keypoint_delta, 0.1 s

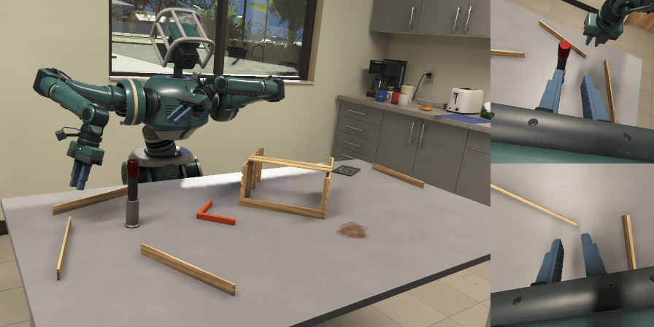R -461 459 1227, -19 95 -24, -80 0 61, 25. L -206 274 1386, -57 53 -63, -73 1 68, 26. Base. Camera 589, 2 28 96, 100 -8 0

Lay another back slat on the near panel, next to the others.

R502515502500500499500500499 L500500500 B500500500
